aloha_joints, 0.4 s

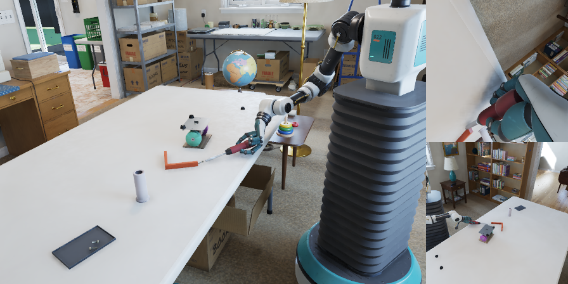R joints -19 31 112 39 -34 -125, 436 -348 37, 92 -29 -27, 8 80 -59, 22, tips 16 29 124, 24 65 125, 7 68 125, -10 43 56, -22 42 51. Torso joints 357. Base. Camera 1286 648 682, -52 -74 -43, -80 59 -4
[-0.335, 0.535, 1.958, 0.677, -0.593, -2.175, 0.23, 0.016, 0.029, 0.124, 0.024, 0.065, 0.125, 0.007, 0.068, 0.125, -0.010, 0.043, 0.056, -0.022, 0.042, 0.051, 0.357, 0.000, 0.000, 0.000]

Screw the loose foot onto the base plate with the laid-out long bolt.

[-0.295, 0.534, 1.934, 0.691, -0.621, -2.187, 0.08, 0.016, 0.047, 0.118, 0.023, 0.057, 0.123, 0.006, 0.057, 0.120, -0.010, 0.043, 0.056, -0.021, 0.042, 0.051, 0.357, 0.000, 0.000, 0.000]
